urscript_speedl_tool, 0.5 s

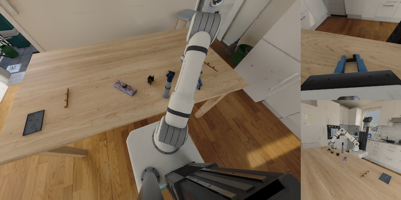R 370 616 494, 49 61 -62, -79 0 -62, 29. Base. Camera 1397, 0 86 51, 100 0 0

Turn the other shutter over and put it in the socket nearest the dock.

speedl(in_tool([0.024, 0.019, -0.037, 0.00, -0.38, -0.04]), a=5)
rq_move(194)
set_base([0.000, 0.000, 0.000])
